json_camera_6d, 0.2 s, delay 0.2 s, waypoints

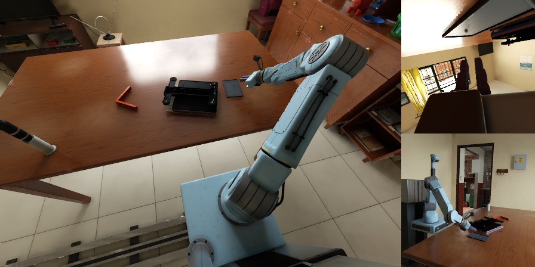R 240 -307 835, -68 -18 71, -62 66 -43, 11. Base. Camera 611, 0 -54 -84
{"arm": {"position": [0.240, -0.307, 0.835], "rotation": [0.397, 0.728, 0.559, -0.616, 0.663, -0.425], "gripper": 0.011}, "base": [0.000, 0.000, 0.000]}

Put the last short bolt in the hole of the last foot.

{"arm": {"position": [0.240, -0.291, 0.863], "rotation": [0.397, 0.726, 0.562, -0.617, 0.664, -0.422], "gripper": 0.011}, "base": [0.000, 0.000, 0.000]}
